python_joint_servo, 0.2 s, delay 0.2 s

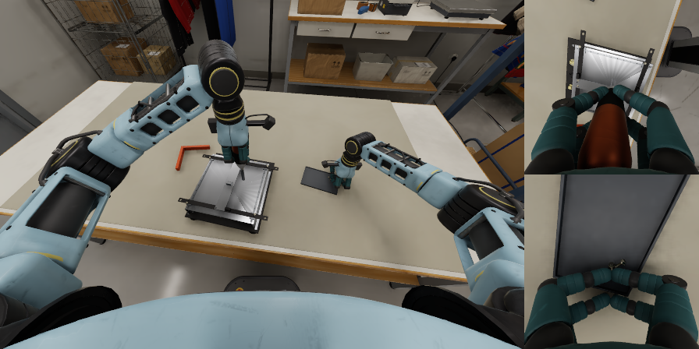R joints 55 46 -73 72 70 -75 27, 524 -313 -5, 0 0 -100, 100 -4 0, 0, tips 19 -7 109, 19 6 108, -19 6 107, -19 -9 110. L joints 72 24 -59 106 77 -115 74, 433 61 265, 5 -2 -100, -100 0 -5, 5, tips 22 9 128, 19 -11 129, -19 -2 129, -19 8 130. Torso joints 691. Base. Head 0 55. Camera 126 -1 620, 57 0 -82, 0 -100 0
right.servo_j([0.963, 0.798, -1.269, 1.257, 1.220, -1.300, 0.479])
right.gripper.move(0.000)
right.move_thumb(0.019, -0.007, 0.109)
right.move_index(0.019, 0.006, 0.108)
right.move_middle(-0.019, 0.006, 0.107)
right.move_ring(-0.019, -0.009, 0.110)
left.servo_j([1.262, 0.417, -1.030, 1.856, 1.343, -1.999, 1.298])
left.gripper.move(0.005)
left.move_thumb(0.022, 0.009, 0.128)
left.move_index(0.019, -0.011, 0.129)
left.move_middle(-0.019, -0.002, 0.129)
left.move_ring(-0.019, 0.008, 0.130)
torso.move(0.691)
base.move(0.000, 0.000, 0.000)
head.move(-0.001, 0.961)

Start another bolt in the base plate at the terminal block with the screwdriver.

right.servo_j([0.964, 0.795, -1.270, 1.253, 1.219, -1.300, 0.478])
right.gripper.move(0.008)
right.move_thumb(0.019, -0.012, 0.109)
right.move_index(0.019, 0.012, 0.109)
right.move_middle(-0.019, 0.016, 0.111)
right.move_ring(-0.019, -0.011, 0.109)
left.servo_j([1.265, 0.415, -1.029, 1.850, 1.346, -2.001, 1.295])
left.gripper.move(0.000)
left.move_thumb(0.019, -0.005, 0.120)
left.move_index(0.019, 0.016, 0.112)
left.move_middle(-0.019, 0.024, 0.109)
left.move_ring(-0.019, -0.024, 0.109)
